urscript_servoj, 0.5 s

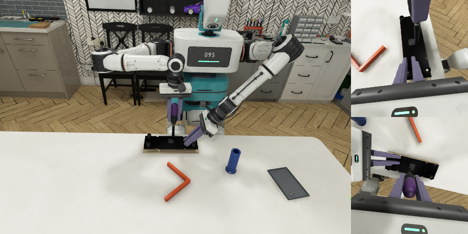R joints 95 47 -85 128 -83 95 77, 338 -164 167, 1 -1 -100, 8 -100 1, 31. L joints 113 4 -140 109 164 -2 118, 369 -99 53, 0 -61 -79, -100 0 -1, 14. Torso joints 316. Base. Camera 1098 -203 718, -81 5 -58, 3 100 4
servoj([1.6529, 0.8281, -1.4918, 2.2421, -1.4450, 1.6499, 1.3365]) # right
rq_move(193) # right
servoj([1.9749, 0.0694, -2.4505, 1.9006, 2.8638, -0.0285, 2.0526]) # left
rq_move(227) # left
set_torso([0.316])
set_base([0.000, 0.000, 0.0000])

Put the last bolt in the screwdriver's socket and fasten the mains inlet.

servoj([1.6988, 0.8211, -1.4463, 2.2213, -1.3722, 1.6899, 1.3323]) # right
rq_move(213) # right
servoj([1.9744, 0.0680, -2.4513, 1.8999, 2.8638, -0.0268, 2.0527]) # left
set_base([0.000, 0.000, 0.0003])
